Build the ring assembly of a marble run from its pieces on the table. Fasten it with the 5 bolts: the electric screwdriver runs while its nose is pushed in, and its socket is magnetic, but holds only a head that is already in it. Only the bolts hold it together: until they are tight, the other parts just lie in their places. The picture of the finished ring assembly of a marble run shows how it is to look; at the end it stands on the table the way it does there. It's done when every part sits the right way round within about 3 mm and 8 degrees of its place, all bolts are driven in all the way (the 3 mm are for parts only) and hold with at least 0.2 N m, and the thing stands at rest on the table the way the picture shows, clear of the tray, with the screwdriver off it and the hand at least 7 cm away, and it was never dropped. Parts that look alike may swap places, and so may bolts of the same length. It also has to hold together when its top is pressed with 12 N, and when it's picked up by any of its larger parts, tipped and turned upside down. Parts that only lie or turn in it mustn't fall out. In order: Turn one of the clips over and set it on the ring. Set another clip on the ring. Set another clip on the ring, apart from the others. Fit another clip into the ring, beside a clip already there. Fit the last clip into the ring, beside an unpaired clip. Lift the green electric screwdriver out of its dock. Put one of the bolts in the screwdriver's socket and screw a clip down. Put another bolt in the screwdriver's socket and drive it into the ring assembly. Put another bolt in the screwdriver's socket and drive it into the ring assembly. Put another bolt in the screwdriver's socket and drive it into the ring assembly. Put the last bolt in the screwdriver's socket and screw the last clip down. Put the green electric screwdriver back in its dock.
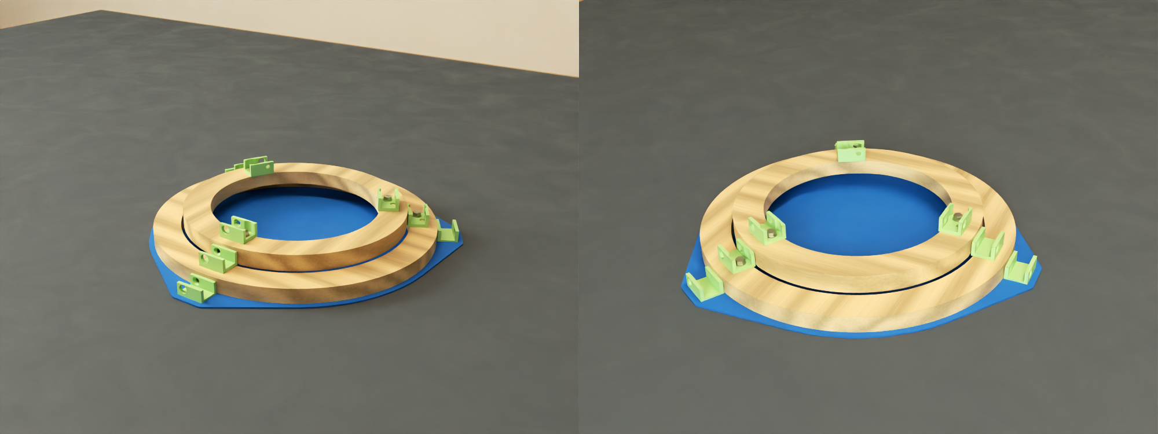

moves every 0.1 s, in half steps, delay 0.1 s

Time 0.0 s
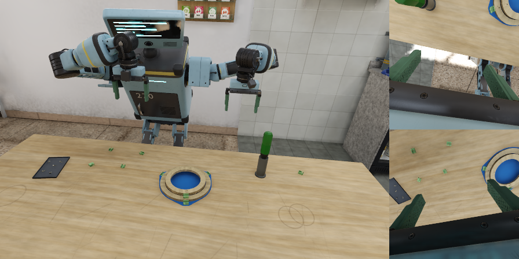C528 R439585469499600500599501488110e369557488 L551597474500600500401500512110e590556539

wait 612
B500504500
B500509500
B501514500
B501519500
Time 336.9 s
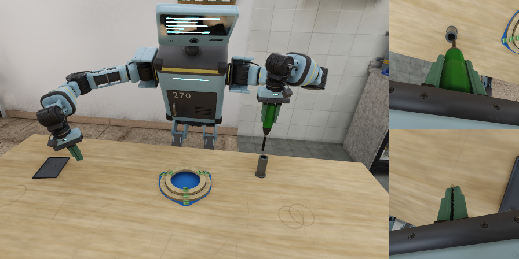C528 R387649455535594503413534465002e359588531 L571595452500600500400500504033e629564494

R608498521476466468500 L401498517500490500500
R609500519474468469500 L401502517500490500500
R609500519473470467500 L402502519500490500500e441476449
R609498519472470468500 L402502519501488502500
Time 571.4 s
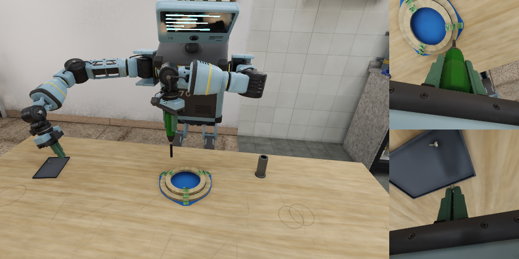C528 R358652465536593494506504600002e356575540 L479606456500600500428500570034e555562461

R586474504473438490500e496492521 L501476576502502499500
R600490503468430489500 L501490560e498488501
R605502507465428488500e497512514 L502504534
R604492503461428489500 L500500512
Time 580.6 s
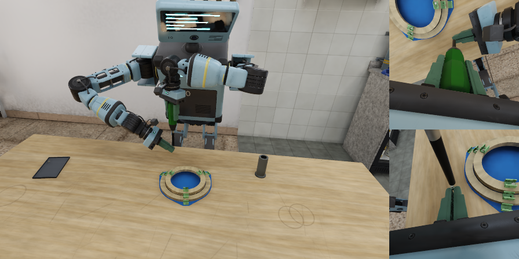C528 R479645471583555490487501401002e370589511 L480605469500600501429499570034e556560461

R500498500 L504510502500498500500
L501508502
L501504502501496502500
L502502499500492500500
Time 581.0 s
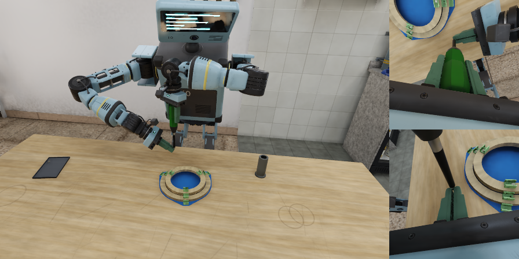C528 R479645471583555490487501401002e370589511 L480608470500600501428499569034e557561461

L502500499500488500500
L500500500500484500500
L498500501500482500500
R498498501499500498500 L498502501500482500500
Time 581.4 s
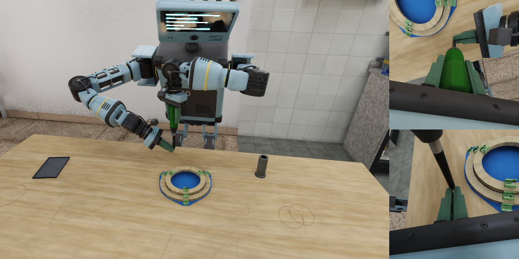C528 R479645471582556490487501401002e370589511 L480608470500600501421499561034e557561461

L500502500500482500500
L502502499500482500500
L503500498500482500500
L503500501500482500500
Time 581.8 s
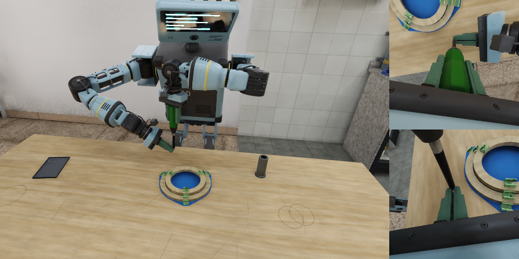C528 R479645471583555490487500401002e370590512 L480609470499600502413499549034e557561461

L501500502499482498500
L498500501499484498500
L498500501500494500500
L500500500500508500500
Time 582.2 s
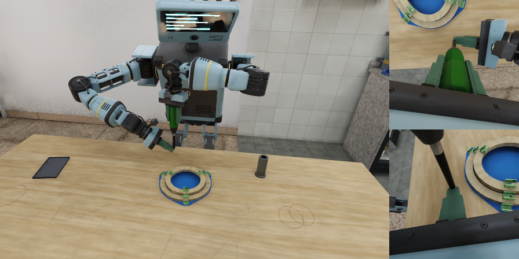C528 R479645471583555490487501401000e370590512 L480609470499600501408499538033e557561461

L502500499500520500500
L502500499500524500500
L500500500500522500500
L499500503500522500500
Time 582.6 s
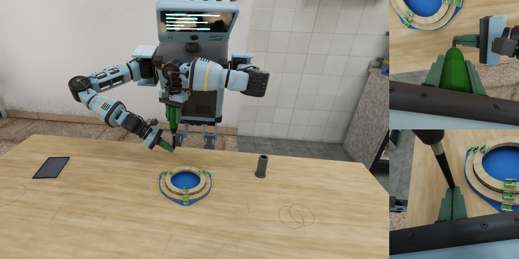C528 R479645471583555490487501401001e370590512 L480609470499600502414499551033e557562461

L499500503499514498500
L500500500500498500500
L500500500500490500500
L500500500
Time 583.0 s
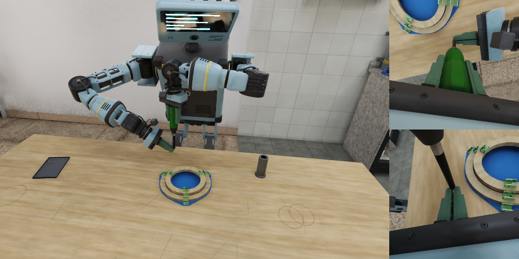C528 R479645471583555490487500401002e370590512 L480609470499600501417499556033e557562461

hold
hold
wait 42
R503500501500500500515
R503500501500500500508 L500498500
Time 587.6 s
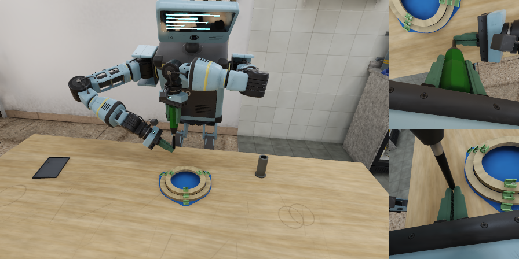C528 R479645471583555490487500401004e370589511 L480609470500600501416499554033e557562461

R500500500 L500496500
R498500501 L500494500
hold
hold
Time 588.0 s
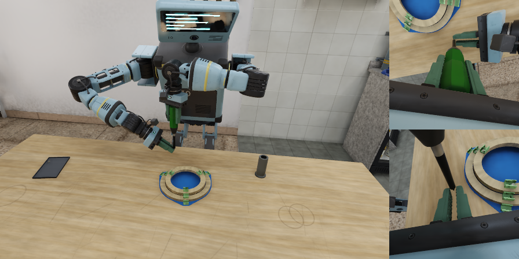C528 R479645471583555490487500401010e370589511 L480609470500600501416499554033e557562461

hold
hold
hold
hold
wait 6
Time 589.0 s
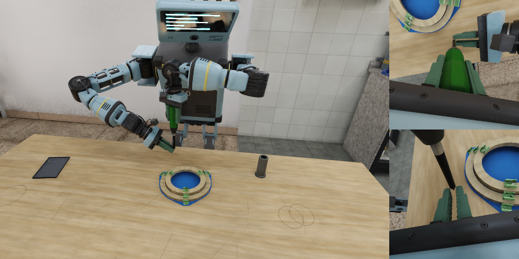C528 R479645471583555490487501401010e370589512 L480609470500600501416499554033e557562461

hold
hold
hold
hold
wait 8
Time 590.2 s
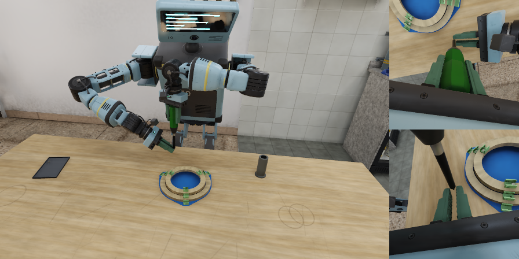C528 R479645471583555490487500401010e370589511 L480609470500600501416499554033e557562461

hold
hold
hold
hold
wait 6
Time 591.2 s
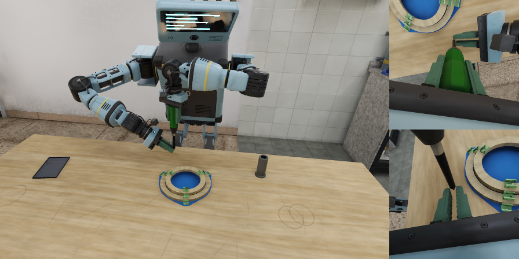C528 R479645471583555490487500401010e370589511 L480609470500600501416499554033e557562461

hold
hold
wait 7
L500496500
L500490500
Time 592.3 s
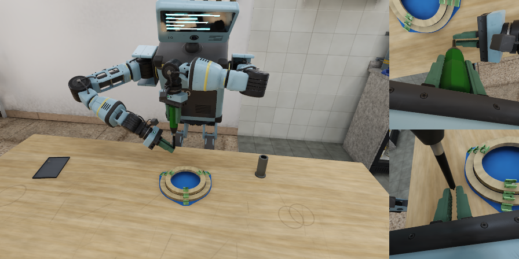C528 R479645471583555490487500401010e370589511 L480609470500600501416499554033e557562461

L499480498
L498470497500502500500e499478503
R501502497500502500500 L495478475500514500500
R500502493501508502500 L486500441500530500500
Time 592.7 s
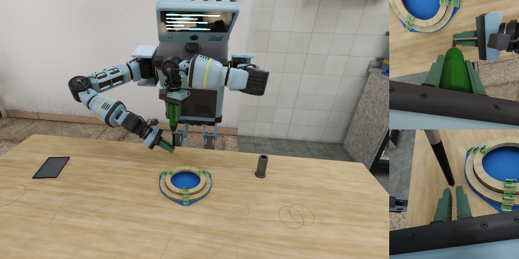C528 R479646471583555490487501401010e370590511 L480604469500600501417499556033e556559461

R501502486500516504500 L482516427500536500500
R501502483501520506500 L486518441500530500500
R504502484502520503500e507494491 L490514457498524501500
R505502485502522503500 L491512461498522501500
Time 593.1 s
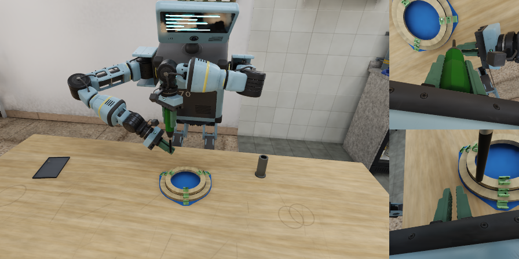C528 R480646467579558481476501403010e371585508 L477607455500600502433499574033e553563461

R502504480502528503500 L489516462500520500500
R500506469499536503500 L489524462499520498500
R502506464498540501500 L489528462497518499500
R502510461496546498500 L494528474498514501500
